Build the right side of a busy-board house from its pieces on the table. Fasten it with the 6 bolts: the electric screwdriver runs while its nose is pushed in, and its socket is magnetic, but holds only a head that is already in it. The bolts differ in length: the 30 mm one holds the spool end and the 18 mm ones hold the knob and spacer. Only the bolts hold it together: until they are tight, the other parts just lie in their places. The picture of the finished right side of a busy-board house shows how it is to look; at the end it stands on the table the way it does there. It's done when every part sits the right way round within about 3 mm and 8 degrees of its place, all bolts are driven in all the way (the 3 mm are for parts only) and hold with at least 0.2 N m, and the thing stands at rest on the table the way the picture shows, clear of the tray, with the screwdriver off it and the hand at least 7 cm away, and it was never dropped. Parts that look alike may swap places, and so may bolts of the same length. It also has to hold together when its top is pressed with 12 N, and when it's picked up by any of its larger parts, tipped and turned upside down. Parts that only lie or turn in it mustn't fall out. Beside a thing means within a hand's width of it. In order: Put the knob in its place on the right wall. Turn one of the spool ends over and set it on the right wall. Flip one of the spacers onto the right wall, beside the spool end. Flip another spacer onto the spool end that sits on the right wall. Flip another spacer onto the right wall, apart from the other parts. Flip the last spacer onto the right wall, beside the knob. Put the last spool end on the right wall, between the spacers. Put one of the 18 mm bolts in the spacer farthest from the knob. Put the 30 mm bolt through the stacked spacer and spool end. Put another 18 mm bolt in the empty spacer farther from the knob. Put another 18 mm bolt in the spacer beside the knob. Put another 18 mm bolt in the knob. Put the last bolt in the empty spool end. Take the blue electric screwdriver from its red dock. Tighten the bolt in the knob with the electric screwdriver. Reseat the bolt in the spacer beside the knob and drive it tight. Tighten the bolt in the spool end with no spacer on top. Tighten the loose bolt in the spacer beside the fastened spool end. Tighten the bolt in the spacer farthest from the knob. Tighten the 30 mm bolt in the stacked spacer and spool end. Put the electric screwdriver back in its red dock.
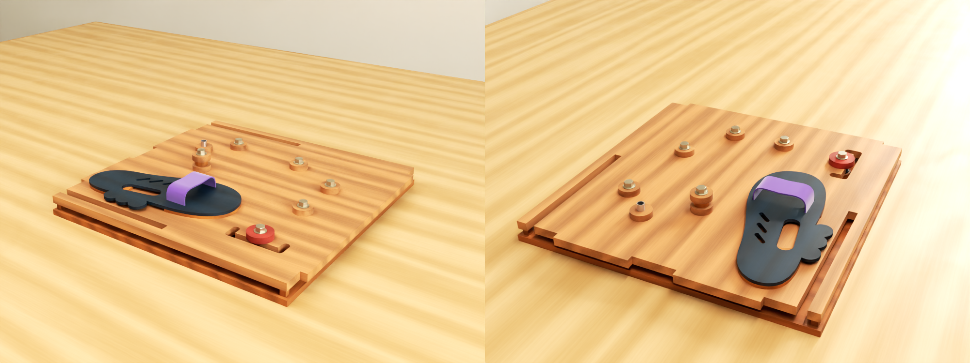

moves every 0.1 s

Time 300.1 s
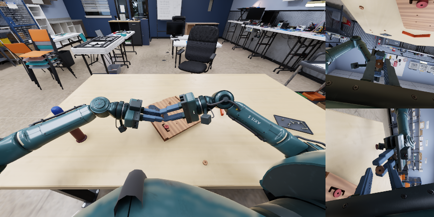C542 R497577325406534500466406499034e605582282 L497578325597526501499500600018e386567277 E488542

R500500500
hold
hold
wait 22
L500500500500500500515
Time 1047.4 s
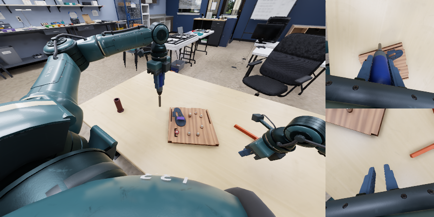C543 R577610301491598520591500541021e618547222 L495573369500600500560500580032e426528341 E535543

R462503528495500497500 L499498500500500499500
R461503529495500498500e474498551
R461503530495500498500 L500499500
R462503530495500497500
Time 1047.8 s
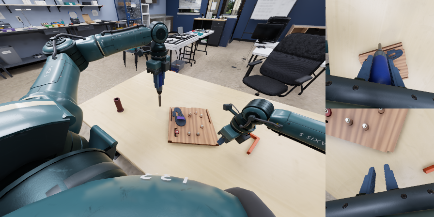C543 R561611315495599512591500540021e608546244 L495572369501600500560499580032e426528341 E535543

R462502530495500497500
R462503530495500498500 L500499499
R462504530496500498500
R463506530496500498500
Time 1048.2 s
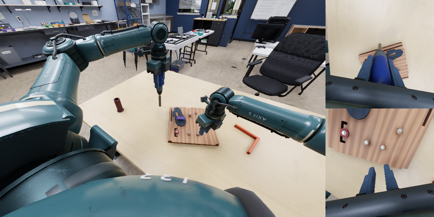C543 R545612328498600504591500540021e590547262 L495572369501600500560499580032e426528341 E535543

R465508528497500498500
R470511523498500499500
R479513517499500499500
R490515509
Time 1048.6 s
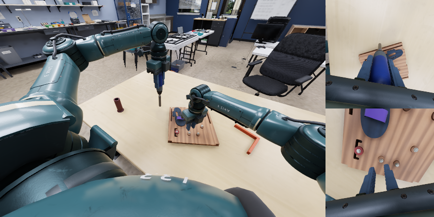C543 R534617337500600500592500540021e571550272 L495572369501600500560499580032e426528341 E535543

R497512503
R500507501
hold
hold
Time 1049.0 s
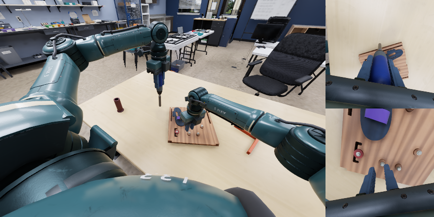C543 R533620338500600500592500540021e569552273 L495572369501600500560499580032e426528341 E535543

hold
R501500500
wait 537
R500503500
R501508500
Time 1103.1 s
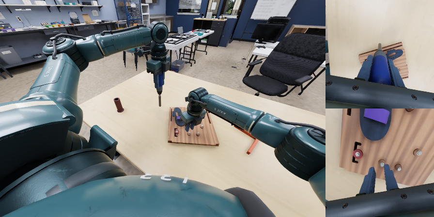C543 R533621338500600500592500540021e569553273 L495572369501600500560499580032e426528341 E535543

R503513500
R504515500
R503514500
R502512499
